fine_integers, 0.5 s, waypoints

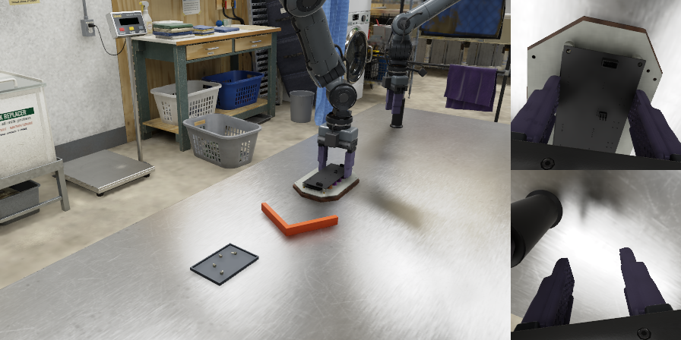R 467 -232 87, 0 0 -100, -86 51 0, 46. L 279 259 35, 1 0 -100, -95 -31 -1, 66. Base. Camera -501 1130 513, 73 -56 -39, -61 -80 0
46694,-23226,8692,15579,-27274,-27,4618,27887,25883,3502,-25393,18470,-150,6564,0,0,0

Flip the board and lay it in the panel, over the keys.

46702,-23164,8786,15576,-27271,-28,4618,28046,25762,3302,-25224,18517,-264,5569,-62,-17,-5
